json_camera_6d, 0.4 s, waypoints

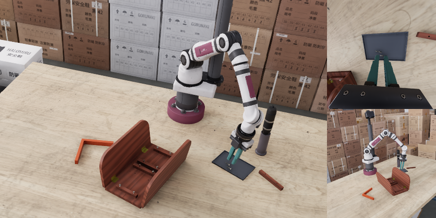R 269 197 1705, -20 71 68, 64 62 -45, 13. Camera 1195, 7 -80 -59
{"arm": {"position": [0.269, 0.197, 1.705], "rotation": [0.739, -0.346, 0.578, 0.642, 0.619, -0.452], "gripper": 0.013}}

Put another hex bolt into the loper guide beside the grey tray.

{"arm": {"position": [0.270, 0.195, 1.708], "rotation": [0.322, -0.573, 0.754, 0.939, 0.294, -0.177], "gripper": 0.013}}
